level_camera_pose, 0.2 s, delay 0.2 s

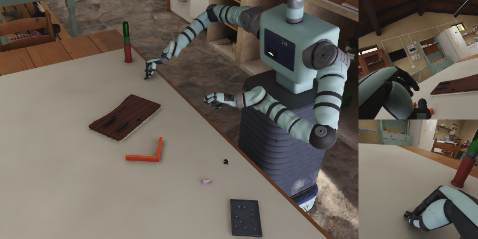R -166 990 1734, -30 82 -49, -84 1 54, 0, tips 13 33 104, 14 42 105, 5 37 56. L 121 848 1247, -65 71 29, 76 60 24, 10, tips 14 -23 90, 15 -55 91, 6 -36 62. Base. Camera 1003, 0 59 80, 100 0 0
R459748683470582451416501554000t500500500i500500500m500500500 L530712562435571529576560524010t500500500i500500500m500500500 B500500500

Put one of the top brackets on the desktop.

R458747684470582451416501554000t501505498i500499499m500500501 L530712562436571529576560524010
